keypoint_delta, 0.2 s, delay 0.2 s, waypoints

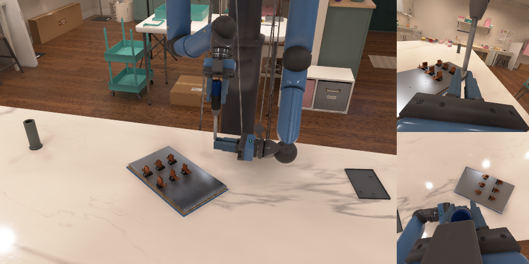R 54 483 993, -12 85 -51, -97 1 24, 35. L 66 652 1001, -97 0 23, 23 0 97, 14. Camera 747, 0 52 85, 100 0 0

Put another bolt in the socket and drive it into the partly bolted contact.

R483485488469503512536502495 L500500500500500500500500500
